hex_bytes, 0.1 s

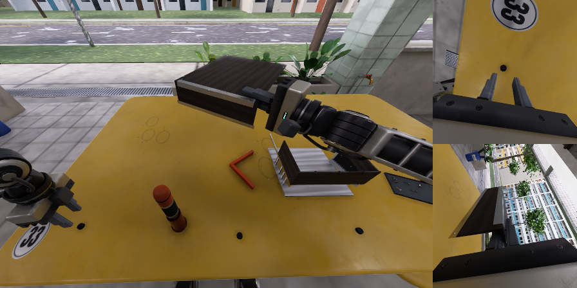R 78 167 340, -75 -1 66, -3 -100 -5, 7. L -412 432 145, -2 100 -8, -16 7 98, 34. Base. Head 0 45. Camera 496, 0 71 71, 100 0 0

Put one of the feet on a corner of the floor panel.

800800800800800800FFF8207E684B7BD7F6870B15800800800800800
